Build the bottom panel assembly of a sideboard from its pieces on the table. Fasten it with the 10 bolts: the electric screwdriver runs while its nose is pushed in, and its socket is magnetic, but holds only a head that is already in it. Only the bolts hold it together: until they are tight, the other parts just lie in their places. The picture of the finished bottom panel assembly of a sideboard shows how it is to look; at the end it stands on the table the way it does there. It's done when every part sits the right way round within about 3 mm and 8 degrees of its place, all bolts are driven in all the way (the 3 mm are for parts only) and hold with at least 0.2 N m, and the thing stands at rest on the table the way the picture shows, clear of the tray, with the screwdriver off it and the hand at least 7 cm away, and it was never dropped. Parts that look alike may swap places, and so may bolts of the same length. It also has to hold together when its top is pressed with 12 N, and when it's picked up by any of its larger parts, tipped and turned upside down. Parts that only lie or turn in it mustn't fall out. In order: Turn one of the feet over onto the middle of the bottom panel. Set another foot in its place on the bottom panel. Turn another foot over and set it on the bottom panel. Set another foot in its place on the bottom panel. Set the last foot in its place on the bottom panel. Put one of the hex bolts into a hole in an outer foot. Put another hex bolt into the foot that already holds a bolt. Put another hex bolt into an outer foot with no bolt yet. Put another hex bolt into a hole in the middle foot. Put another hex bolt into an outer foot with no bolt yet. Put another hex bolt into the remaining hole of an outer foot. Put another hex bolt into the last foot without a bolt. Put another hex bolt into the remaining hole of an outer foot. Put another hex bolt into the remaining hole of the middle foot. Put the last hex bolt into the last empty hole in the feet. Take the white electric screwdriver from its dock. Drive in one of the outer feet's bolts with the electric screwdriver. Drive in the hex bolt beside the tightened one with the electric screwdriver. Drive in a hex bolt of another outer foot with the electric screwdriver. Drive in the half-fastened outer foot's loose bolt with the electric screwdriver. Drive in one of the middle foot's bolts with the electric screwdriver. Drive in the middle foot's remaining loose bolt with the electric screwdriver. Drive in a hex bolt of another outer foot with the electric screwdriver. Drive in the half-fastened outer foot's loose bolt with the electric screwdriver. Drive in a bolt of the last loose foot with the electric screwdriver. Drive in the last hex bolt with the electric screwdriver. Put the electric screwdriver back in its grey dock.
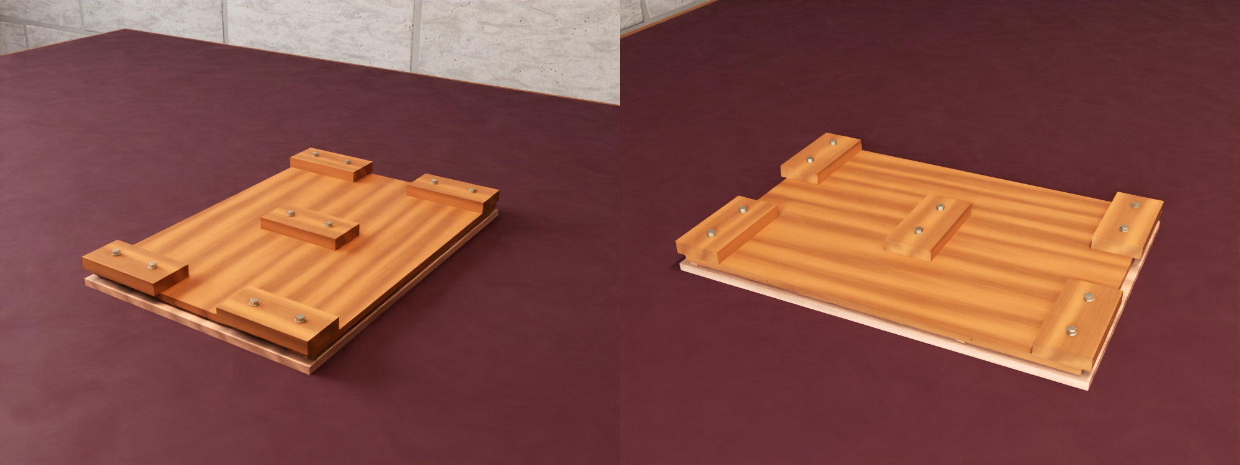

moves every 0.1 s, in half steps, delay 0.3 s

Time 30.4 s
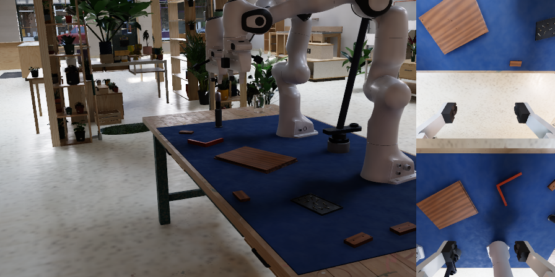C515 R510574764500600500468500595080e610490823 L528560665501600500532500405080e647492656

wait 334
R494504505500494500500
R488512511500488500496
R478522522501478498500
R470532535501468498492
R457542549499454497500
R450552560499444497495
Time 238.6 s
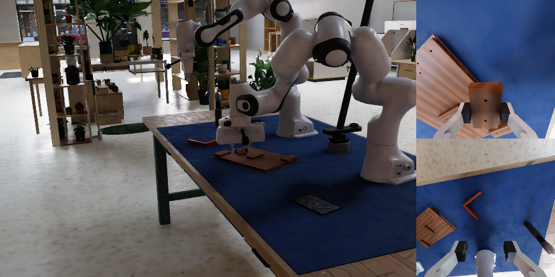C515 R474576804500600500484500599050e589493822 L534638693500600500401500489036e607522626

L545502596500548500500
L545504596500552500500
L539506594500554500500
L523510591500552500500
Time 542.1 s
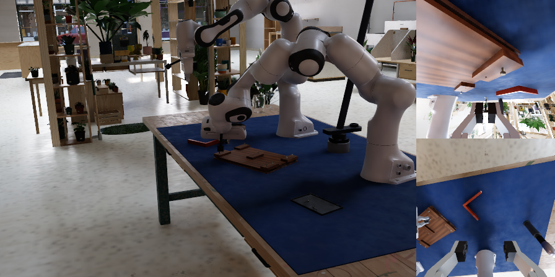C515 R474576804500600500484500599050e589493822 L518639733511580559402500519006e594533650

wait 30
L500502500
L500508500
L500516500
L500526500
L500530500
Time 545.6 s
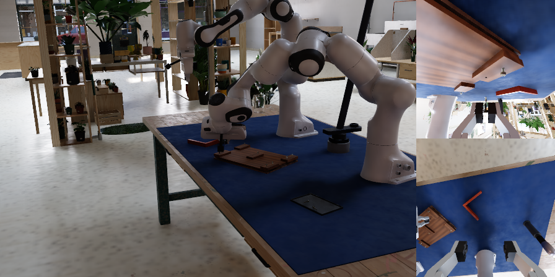C515 R474576804500600500484500599050e589493822 L518639733511580559402500519006e594533649

L498528499
L498520499
L500514500
L502508501
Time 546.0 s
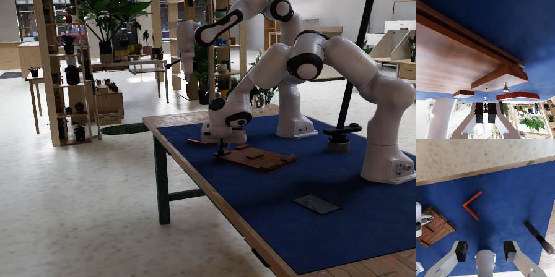C515 R474576804500600500484500599050e589493822 L518644732511580559402500519006e592536650

L502506501
L500504500
hold
hold
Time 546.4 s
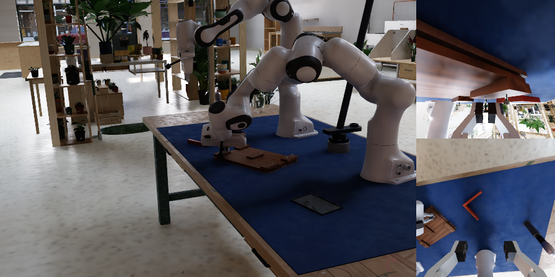C515 R474576804500600500484500599050e589493822 L518647732511580559402500519006e591538650

hold
hold
hold
hold
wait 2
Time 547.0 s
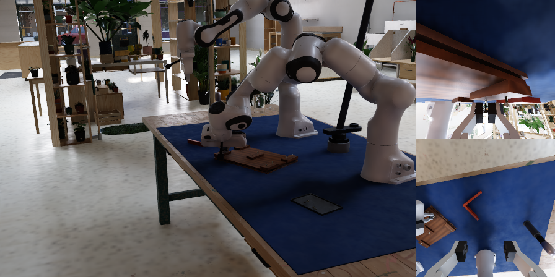C515 R474576804500600500484500599050e589493822 L518647732511580559402500519006e591538650

hold
hold
hold
hold
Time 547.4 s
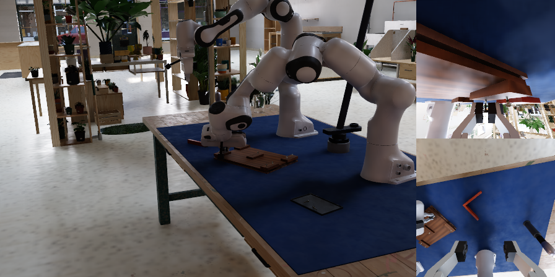C515 R474576804500600500484500599050e589493822 L518647732511580559402500519006e591538650

hold
hold
hold
hold
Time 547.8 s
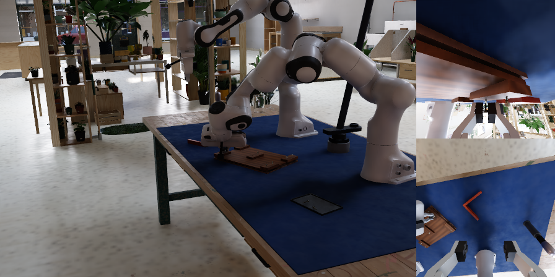C515 R474576804500600500484500599050e589493822 L518647732511580559402500519006e591538650

hold
hold
hold
hold
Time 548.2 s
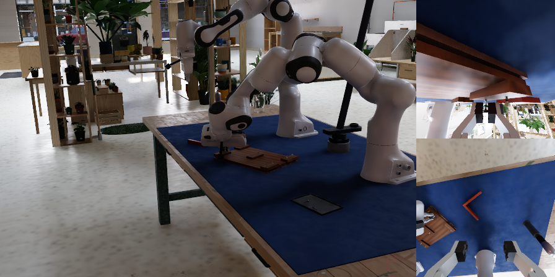C515 R474576804500600500484500599050e589493822 L518647732511580559402500519006e591538650

L500500500500500500514
L500500500500500500506
hold
hold
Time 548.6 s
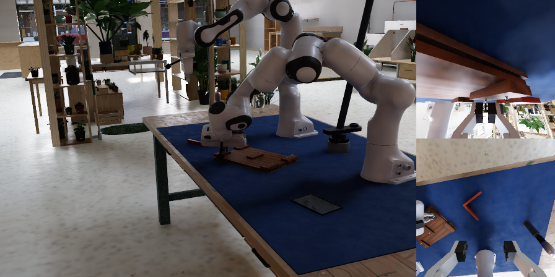C515 R474576804500600500484500599050e589493822 L518647732511580559402500519006e591538650

hold
L500498500
L500496500
L501490496498500499503
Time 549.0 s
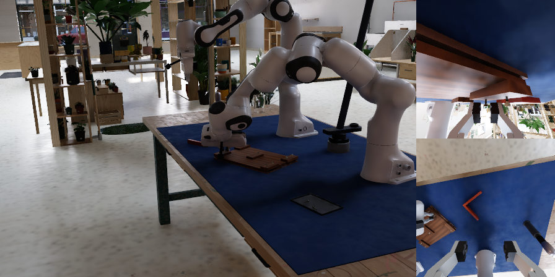C515 R474576804500600500484500599050e589493822 L518647732511580559402500519012e591538650

L506482489494500498497
L511470478489500494500
L517460466483498493500
L523452448476496490500
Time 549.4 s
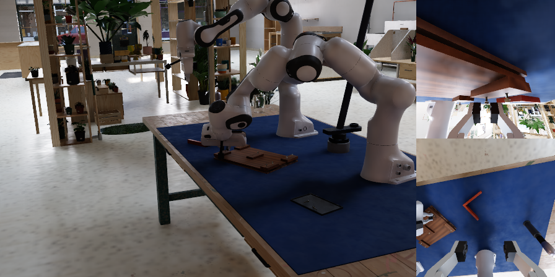C515 R474576804500600500484500599050e589493822 L518646732511580558402500519012e591538650

L531448434471494486500
L538448422465494485500
L539450416461494485507
L536456413458494487500
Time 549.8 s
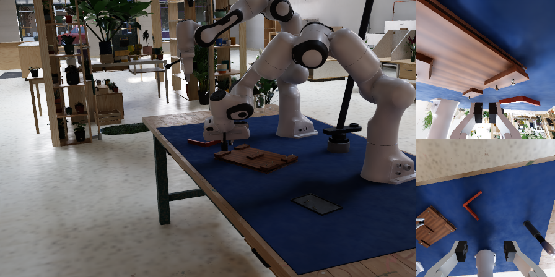C515 R474576804500600500484500599050e589493822 L523637724515587548402509516008e597527651

L531464409456494486512
L521476402454494485500
L509484398454494487506
L500494395452496491500
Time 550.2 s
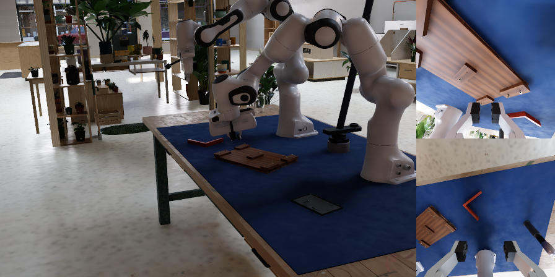C515 R474576804500600500484500599050e589493822 L530628706522595524403521506020e609513654

L494500395452496491504
L494502395456498494500
L497502392457500497503
L504500394463502499500
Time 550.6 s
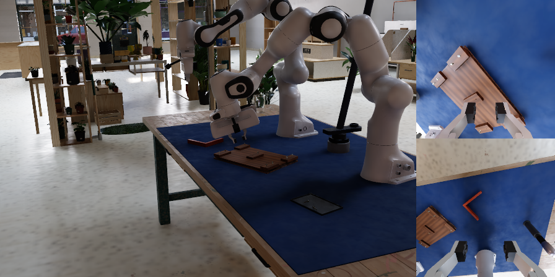C515 R474576804500600500484500599050e589493822 L532625685529595494405529494031e613510656

L514502395466502500500
L526502397468502500500
L534502400472504502500
L540502401473506504500
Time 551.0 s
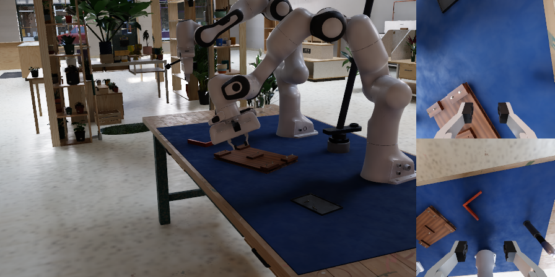C515 R474576804500600500484500599050e589493822 L533625663532589468405528485034e612510656

L542502402475506505504
L547504406480506504500
L549502404482506505500
L553502408484508505497
